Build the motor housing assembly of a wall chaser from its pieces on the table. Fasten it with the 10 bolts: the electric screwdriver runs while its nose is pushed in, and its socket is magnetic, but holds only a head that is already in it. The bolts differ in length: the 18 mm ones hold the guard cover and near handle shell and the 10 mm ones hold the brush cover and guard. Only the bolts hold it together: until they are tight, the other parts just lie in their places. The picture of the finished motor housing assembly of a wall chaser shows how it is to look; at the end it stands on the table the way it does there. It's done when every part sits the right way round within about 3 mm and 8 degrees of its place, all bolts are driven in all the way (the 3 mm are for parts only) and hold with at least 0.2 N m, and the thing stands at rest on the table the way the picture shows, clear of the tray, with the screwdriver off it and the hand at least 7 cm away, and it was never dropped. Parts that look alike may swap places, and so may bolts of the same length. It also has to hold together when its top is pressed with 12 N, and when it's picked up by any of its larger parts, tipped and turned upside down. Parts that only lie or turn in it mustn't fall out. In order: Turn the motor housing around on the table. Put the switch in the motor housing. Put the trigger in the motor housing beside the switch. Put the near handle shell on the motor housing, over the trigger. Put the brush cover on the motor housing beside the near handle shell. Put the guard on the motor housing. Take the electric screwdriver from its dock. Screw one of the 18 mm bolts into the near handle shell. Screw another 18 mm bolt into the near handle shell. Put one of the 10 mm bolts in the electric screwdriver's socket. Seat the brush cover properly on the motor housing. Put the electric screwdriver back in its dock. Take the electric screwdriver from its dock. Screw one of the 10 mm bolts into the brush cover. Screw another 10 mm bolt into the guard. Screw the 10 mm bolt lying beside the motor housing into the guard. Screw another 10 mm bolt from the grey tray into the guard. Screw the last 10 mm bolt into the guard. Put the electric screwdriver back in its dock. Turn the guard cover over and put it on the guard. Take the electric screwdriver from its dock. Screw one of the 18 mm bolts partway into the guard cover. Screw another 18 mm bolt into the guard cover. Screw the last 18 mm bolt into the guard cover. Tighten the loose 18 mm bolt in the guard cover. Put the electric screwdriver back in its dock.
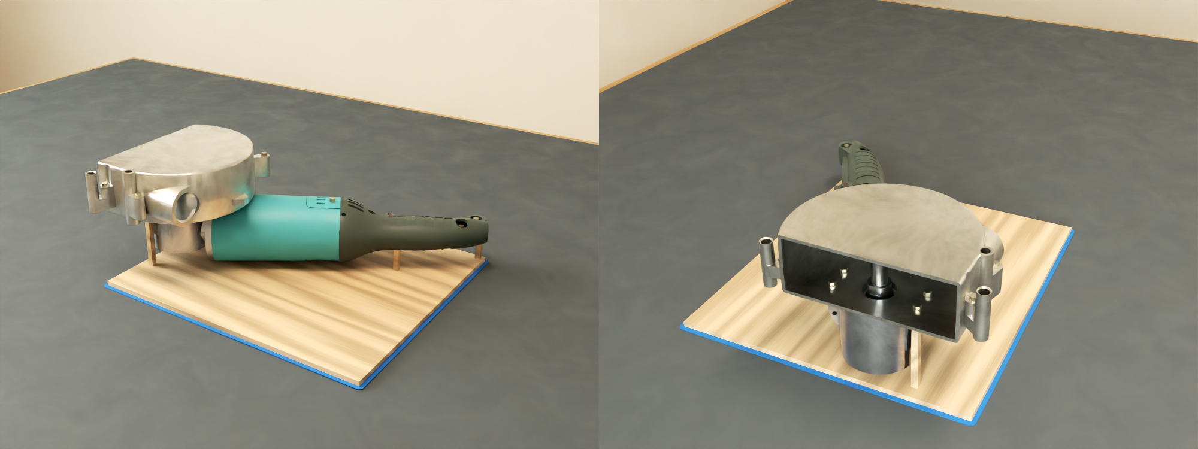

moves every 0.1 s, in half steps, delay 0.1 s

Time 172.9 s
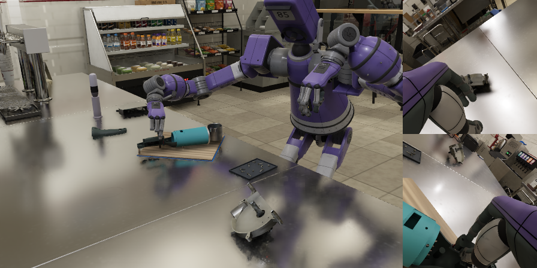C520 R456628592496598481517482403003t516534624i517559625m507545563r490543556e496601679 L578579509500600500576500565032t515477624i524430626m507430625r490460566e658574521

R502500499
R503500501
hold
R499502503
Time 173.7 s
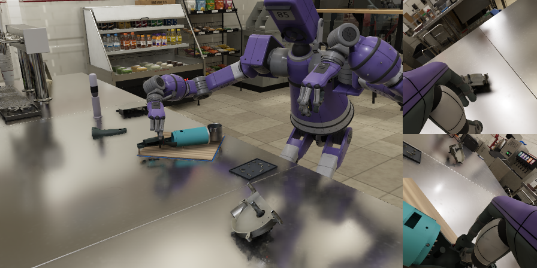C520 R456628592496598481517482403003t516534624i517559625m507545563r490543556e497601679 L578579509500600500576500565032t515477624i524430626m507430625r490460566e658574521

hold
hold
R500502500
hold
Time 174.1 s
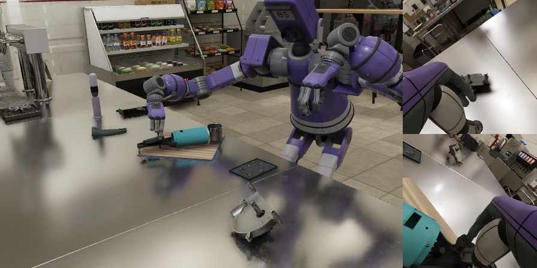C520 R457628592496598481517482403003t516533624i517559625m507545563r490543556e497601679 L578579509500600500576500565032t515477624i524430626m507430625r490460566e658574521

hold
hold
hold
Rt502515496
hold
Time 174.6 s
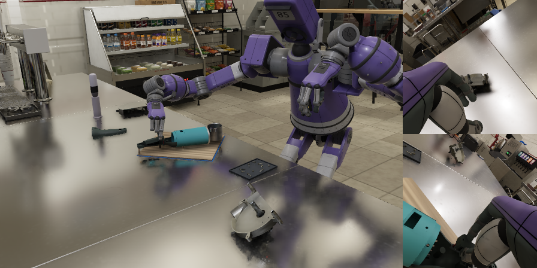C520 R456628592496598481517482403003t516534624i517559625m507545563r490543556e497601679 L578579509500600500576500565032t515477624i524430626m507430625r490460566e658574521

hold
hold
hold
Rt503515495
hold
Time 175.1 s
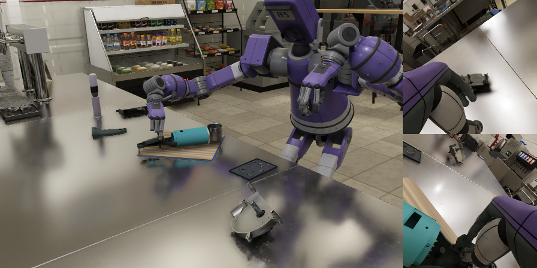C520 R457628592496598481517482403003t516533624i517559625m507545563r490543556e497601679 L578579509500600500576500565032t515477624i524430626m507430625r490460566e658574521

hold
hold
hold
hold
hold
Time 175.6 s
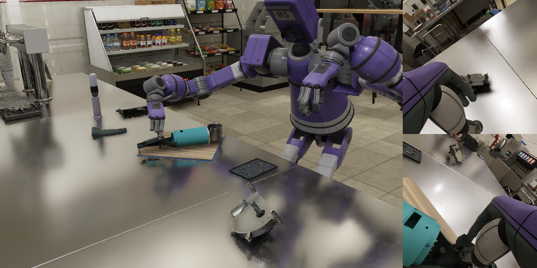C520 R456628592496598481517482403003t516534624i517559625m507545563r490543556e497601679 L578579509500600500576500565032t515477624i524430626m507430625r490460566e658574521

hold
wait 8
R500500500
R502498499
R501496497
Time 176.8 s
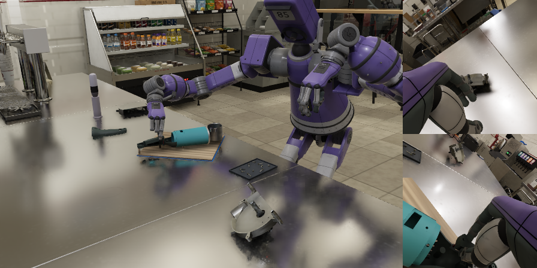C520 R457628592496598481517482403003t517534624i517559625m507545563r490543556e497601679 L578579509500600500576500565032t515477624i524430626m507430625r490460566e658574521

R499494498
hold
R498496501t501515495
hold
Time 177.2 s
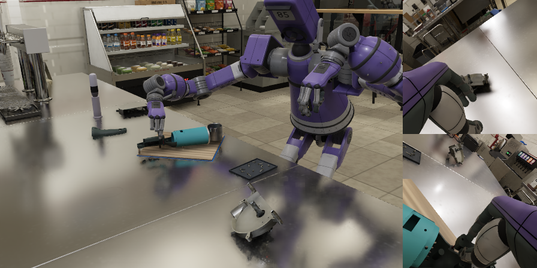C520 R457627591496598481517482403003t517534624i517559625m507545563r490543556e496601678 L578579509500600500576500565032t515477624i524430626m507430625r490460566e658574521

hold
hold
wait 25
R502500499499504503500
R502500499501508508500
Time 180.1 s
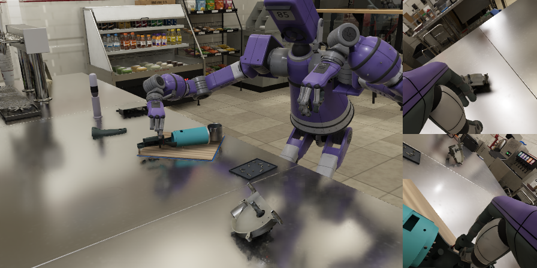C520 R456627591496598481517482403003t517534624i517559625m507545563r490543556e496600678 L578579509500600500576500565032t515477624i524430626m507430625r490460566e658574521

R502500499501506508500
hold
R500502500
R501502502
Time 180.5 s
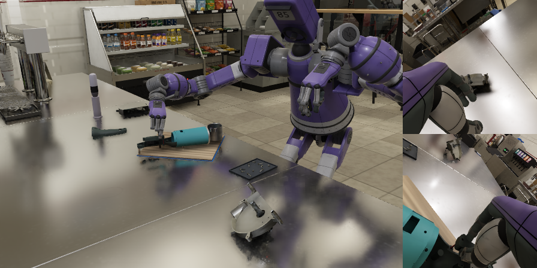C520 R457627591491598481514482403003t517534624i517559625m507545563r490543556e497600681 L578579509500600500576500565032t515477624i524430626m507430625r490460566e658574521

R501502502
R500504500
hold
R499504498
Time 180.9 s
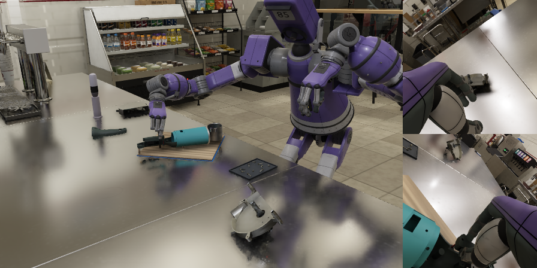C520 R457627591491598481515482403003t517534624i517559625m507545563r490543556e497601681 L578579509500600500576500565032t515477624i524430626m507430625r490460566e658574521

hold
hold
R500500500
R502502499
hold
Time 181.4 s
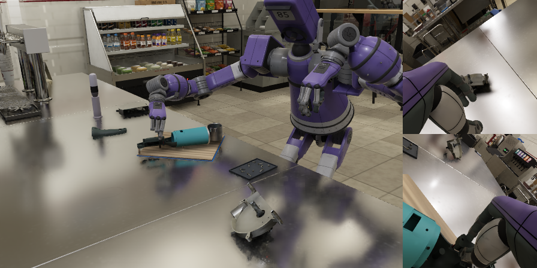C520 R457628591491598481515482403003t517534624i517559625m507545563r490543556e497601681 L578579509500600500576500565032t515477624i524430626m507430625r490460566e658574521

R503500501
hold
R501500502
hold
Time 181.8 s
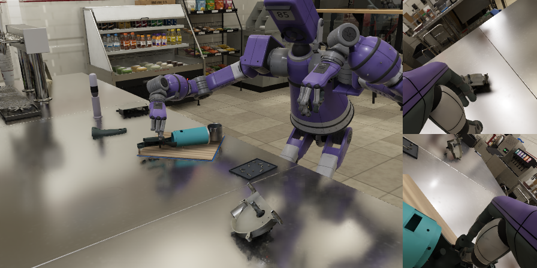C520 R457628591491598481514482403003t516534624i517559625m507545563r490543556e497601681 L578579509500600500576500565032t515477624i524430626m507430625r490460566e658574521

R498500501
hold
R500502500
hold
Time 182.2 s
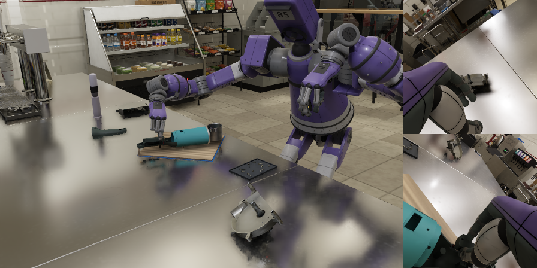C520 R457628591491598481515482403003t516534624i517559625m507545563r490543556e497601681 L578579509500600500576500565032t515477624i524430626m507430625r490460566e658574521

hold
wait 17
Ri502484493
hold
hold
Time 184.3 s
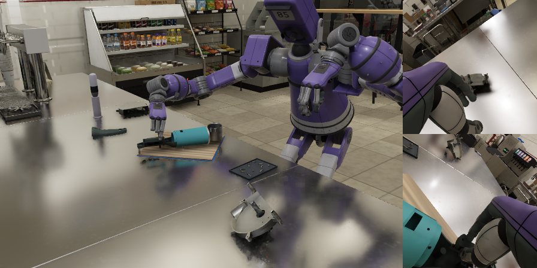C520 R457628591491598481515482403003t516534624i516559625m507545563r490543556e497601681 L578579509500600500576500565032t515477624i524430626m507430625r490460566e658574521

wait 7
R500502500
R500504500500502500500
R500506500
R500506500
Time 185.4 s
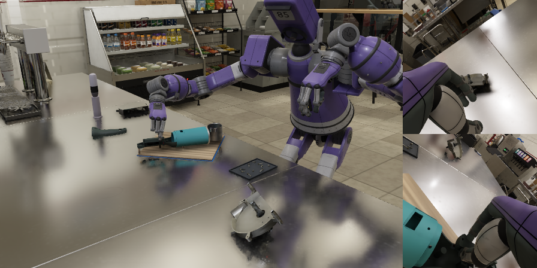C520 R457629591491598481514482403003t516534624i516559625m507545563r490543556e497601681 L578579509500600500576500565032t515477624i524430626m507430625r490460566e658574521

R500506500
R501504502500502500500
R500502500
hold
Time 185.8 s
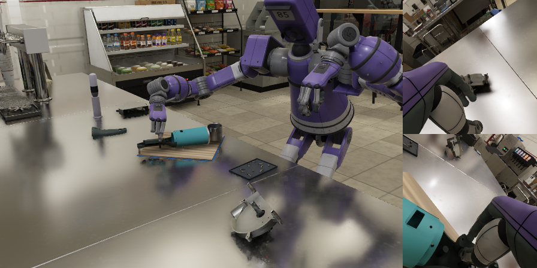C520 R457630592491598481513482402003t516534624i516559625m507545563r490543556e498601682 L578579509500600500576500565032t515477624i524430626m507430625r490460566e658574521

R499502498
hold
R502502499
R503502501i502485494
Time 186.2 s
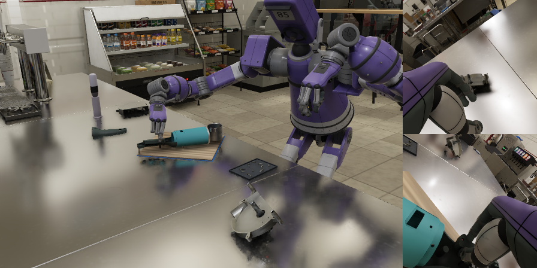C520 R457630591491598481513482402003t517534624i516559625m507545563r490543556e498602681 L578579509500600500576500565032t515477624i524430626m507430625r490460566e658574521

hold
R500502500
R498502501
R500504500
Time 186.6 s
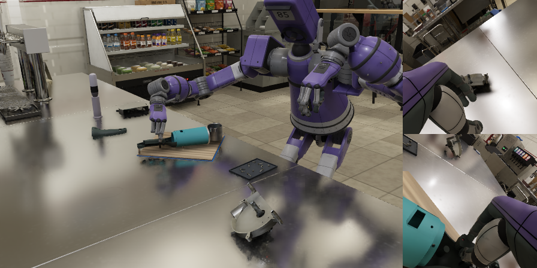C520 R457630591491598481513482402003t516534624i516559625m507545563r490543556e498602681 L578579509500600500576500565032t515477624i524430626m507430625r490460566e658574521

R500504500
R500506500
R498508501
R498510501
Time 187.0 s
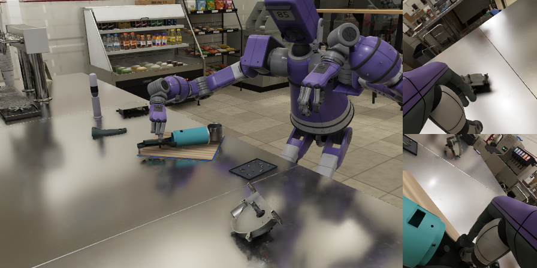C520 R457631591491598481513482402003t516534624i516559625m507545563r490543556e498602681 L578579509500600500576500565032t515477624i524430626m507430625r490460566e658573521

R500500500i503484494
hold
hold
hold
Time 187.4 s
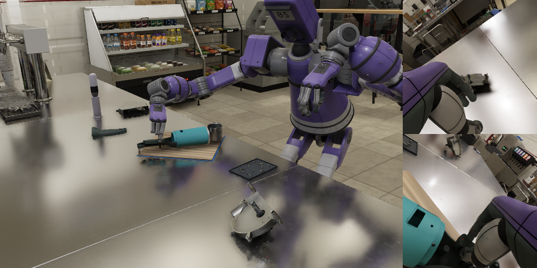C520 R457630591491598481513482402003t516534624i516559625m507545563r490543556e498602681 L578579509500600500576500565032t515477624i524430626m507430625r490460566e658574521

hold
hold
hold
hold
hold
hold
Rt501514496
hold
hold
Rt501514495
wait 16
R497500499501496497500
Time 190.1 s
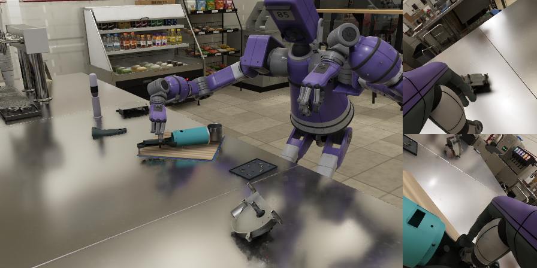C520 R457630591491598481513482402003t516534624i516559625m507545563r490543556e498602681 L578579509500600500576500565032t515477624i524430626m507430625r490460566e658574521

R497498499502494495500
R497498499503496497500
R497500499
hold
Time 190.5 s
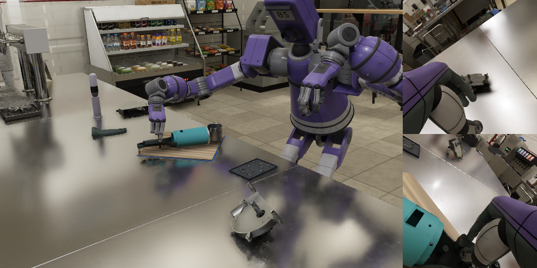C520 R457630591494598482515483403003t516534624i516559625m507545563r490543556e497601679 L578579509500600500576500565032t515477624i524430626m507430625r490460566e658574521

R500502500
R501502502
hold
hold
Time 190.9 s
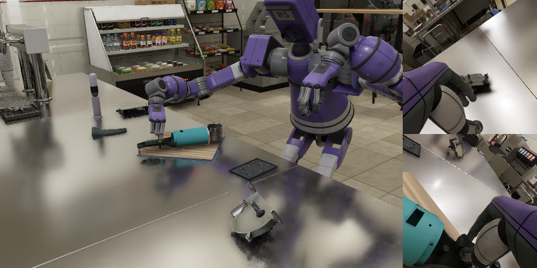C520 R457631591494598482515484403003t516534624i516559625m507545563r490543556e497602679 L578579509500600500576500565032t515477624i524430626m507430625r490460566e658574521

R500502500
R500504500
R500504500
R500504500
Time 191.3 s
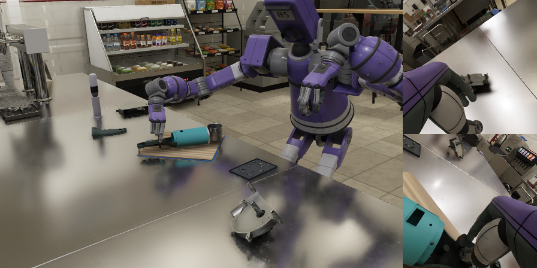C520 R457631591494598483515484403003t516534624i516559625m507545563r490543556e497602679 L578579509500600500576500565032t515477624i524430626m507430625r490460566e658574521

R499506498
R500508500
R500508500
R500500500
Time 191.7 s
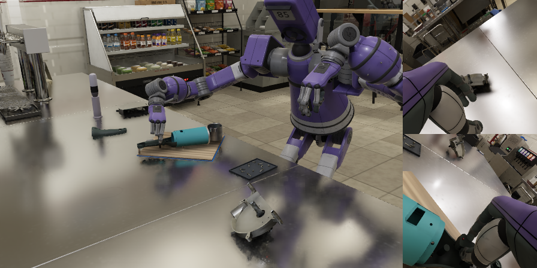C520 R457631591493598482515484403003t516535624i516559625m507545563r490543556e497602679 L578579509500600500576500565032t515477624i524430626m507430625r490460566e658573521

hold
hold
hold
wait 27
R498502501498506501500
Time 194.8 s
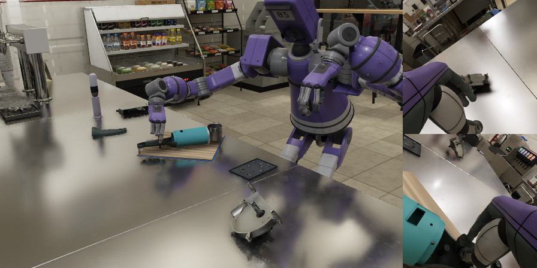C520 R457631591494598483515484403003t516534624i516559625m507545563r490543556e497602679 L578579509500600500576500565032t515477624i524430626m507430625r490460566e658574521

R499502503496510501500
R499504503498508501500
R499506503
hold
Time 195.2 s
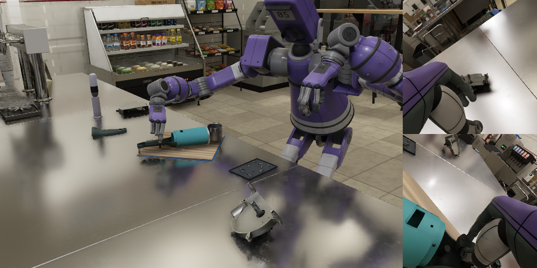C520 R457631591492598481510482402002t515535623i516559625m507545563r490543556e498602681 L578579509500600500576500565032t515477624i524430626m507430625r490460566e658573521

R499508503
hold
R500500500
R498500501t503512497
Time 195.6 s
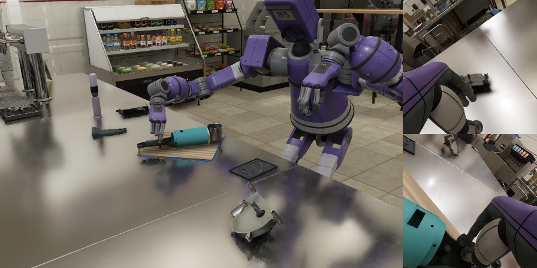C520 R457631591492598481510482402002t515535623i516560625m507545563r490543556e498602681 L578579509500600500576500565032t515477624i524430626m507430625r490460566e658574521

hold
hold
hold
Rt502513496
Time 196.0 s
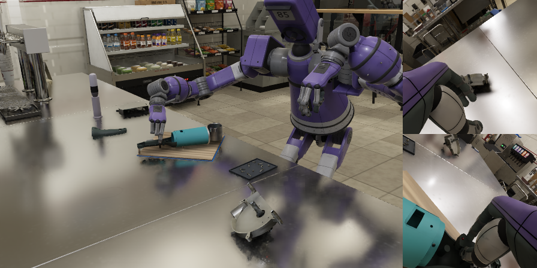C520 R457631591492598482510482402002t516535624i516560625m507545563r490543556e498602681 L578579509500600500576500565032t515477624i524430626m507430625r490460566e658574521

hold
hold
hold
hold
hold
hold
hold
hold
hold
Rt503512496
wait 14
Rt502509497i501488496
Rt500503499i500496499
Rt500499500i500501500
Rt500498500
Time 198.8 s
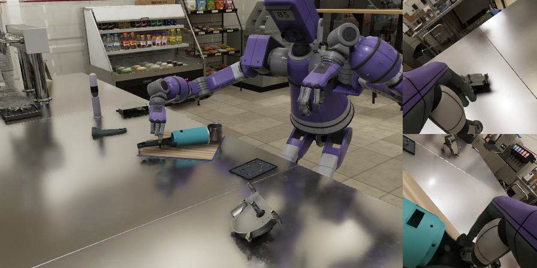C520 R457631591492598482511483402002t516535624i516560625m507545563r490543556e498602681 L578579509500600500576500565032t515477624i524430626m507430625r490460566e658574521

Rt500497500i500501499
Ri500501500
Rt500495501i500502500
R501502502500506500500t500493501i500503500
R501500502500512500500t500490501i500503500m500500501
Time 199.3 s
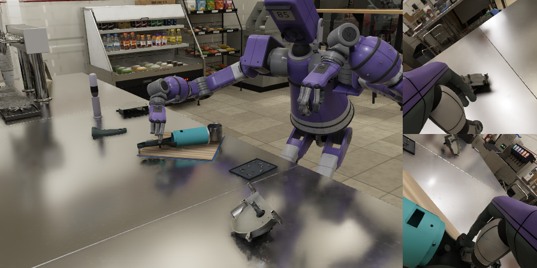C520 R456631591492598482510482402004t516535623i516564625m507545563r490543556e498602682 L578579509500600500576500565032t515477624i524430626m507430625r490460566e658574521

R503500501500514500500t500486502i500503500m500499505r500498505
R503500501497512499500t500485502i499502500m500500506r500499505
R503500501497508499500t500486502i499502500m500500506r500499506
Rt499499500m500500503r500499505
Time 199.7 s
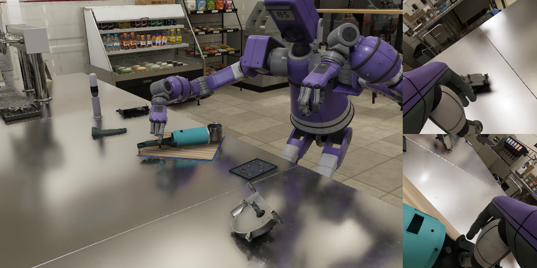C520 R457631592491598482502482402016t516524624i516567625m507544567r490541560e499602684 L578579509500600500576500565032t515477624i524430626m507430625r490460566e658574521

R500494500t500504500m500500502r500499505
R500488500t500505499m500500502
R500482500t500503500
R501478502m500500502
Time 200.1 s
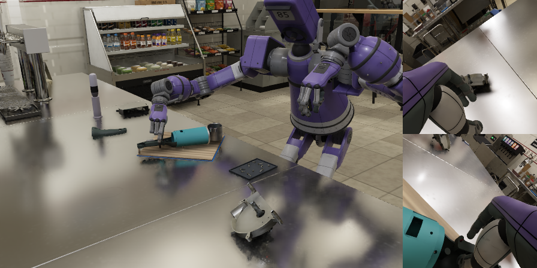C520 R457630592491598481500481402017t515524624i515568625m507544571r490540566e499601684 L578579509500600500576500565032t515477624i524430626m507430625r490460566e658574521

R501474502m499500502
R500470500
R499466498m500500502
R499470498
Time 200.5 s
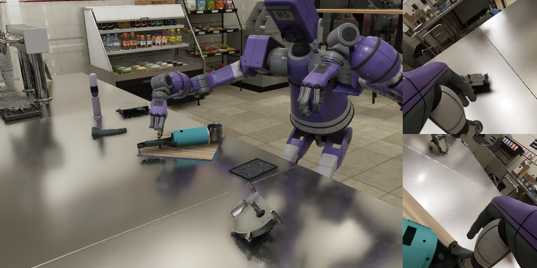C520 R457623592491598481500481402016t515525625i515568625m506544573r490540566e497598684 L578579509500600500576500565032t515477624i524430626m507430625r490460566e658573521

R499484498
hold
R500500500
hold
hold
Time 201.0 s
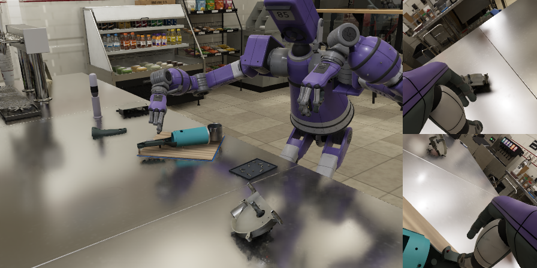C520 R457620592491598481500481402016t515525625i515569625m506544574r490540566e497598684 L578579509500600500576500565032t515477624i524430626m507430625r490460566e658574521

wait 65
R502494499502500499500
R506480498502502499500
R519472495502508499500
R541478489505518496500
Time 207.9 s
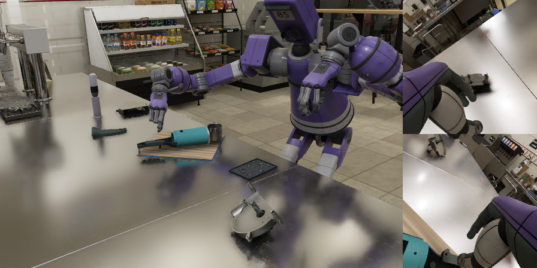C520 R458617591491598482499482402016t515525625i515569625m506544574r490540566e496597683 L578579509500600500576500565032t515477624i524430626m507430625r490460566e658574521

R552484485506522493500
R546488485506520493500
R528492490505514496500
R513496495
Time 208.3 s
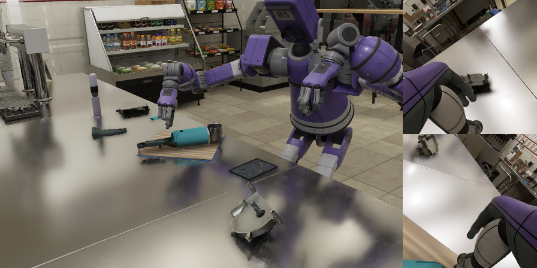C520 R467614589492599488484487402016t515525625i515569625m506544574r490540566e496595684 L578579509500600500576500565032t515477624i524430626m507430625r490460566e658573521

hold
hold
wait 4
B500498500
B499496500
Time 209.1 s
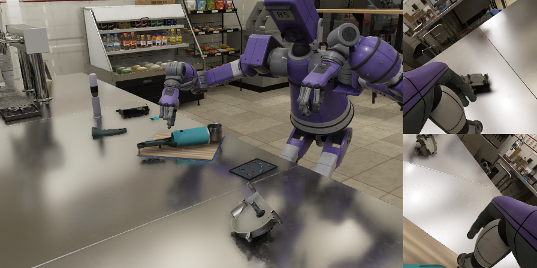C520 R468614589493599489482488402016t515525625i515569625m506544574r490540566e495595684 L578579509500600500576500565032t515477624i524430626m507430625r490460566e658574521

B498493500
B497490500
R500500500 B496487500
B495484500
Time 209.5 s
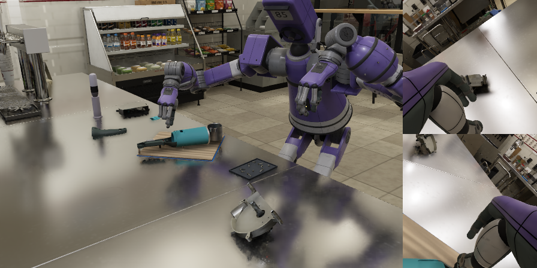C520 R467614591493599489482488402016t515525625i515569625m506544574r490540566e494595686 L576579511500600500576500565032t515477624i524430626m507430625r490460566e657574523

B494481501
B494479501
B494477500
B493474500
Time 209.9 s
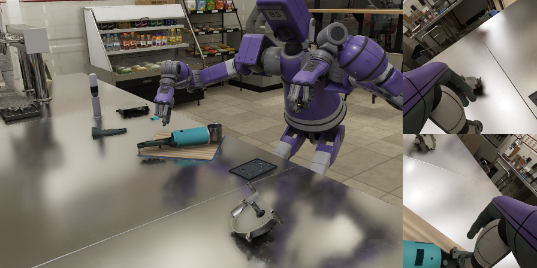C520 R462614598493599489482488402016t515525625i515569625m506544574r490540566e489595693 L572579518500600500576500565032t515477624i524430626m507430625r490460566e652574530

B492472500
B491471500
B491469501
B490467501
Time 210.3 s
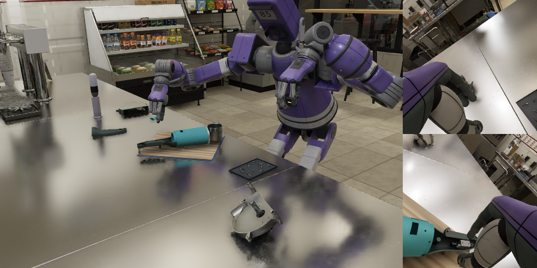C520 R454614609493599489482488402016t515525625i515569625m506544574r490540566e480595706 L564579530500600500576500565032t515477624i524430626m507430625r490460566e643574544

B490465501
B489463500
B489462500
B489462500
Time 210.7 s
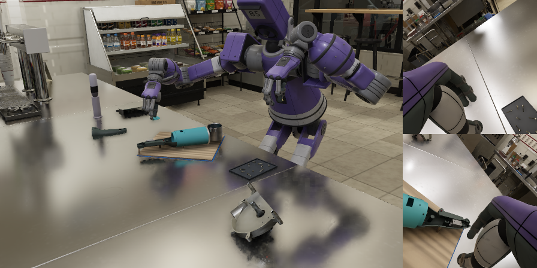C520 R447614620493599489483488402016t515525625i515569625m506544574r490540566e473595716 L556579541500600500576500565032t515477624i524430626m507430625r490460566e637574554

B489461501
B489461501
B489461501
B488460500
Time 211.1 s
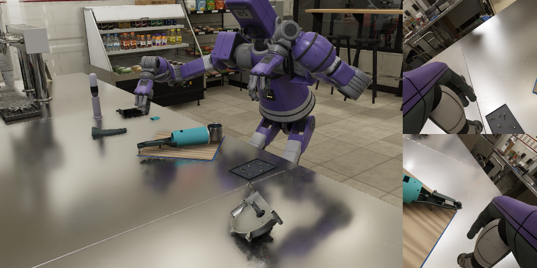C520 R437614635493599489483488402016t515525625i515569625m506544574r490540566e463595730 L546579556500600500576500565032t515477624i524430626m507430625r490460566e627574568

B488460500
B488460500
B489461501
B490462501
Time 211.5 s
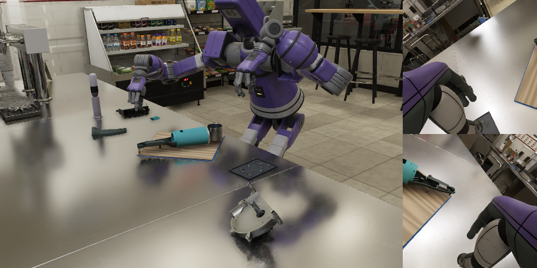C520 R425614651493599489483488402016t515525625i515569625m506544574r490540566e450595748 L535579573500600500576500565032t515477624i524430626m507430625r490460566e614574587

B490463501
B489465500
B490466500
B490467500
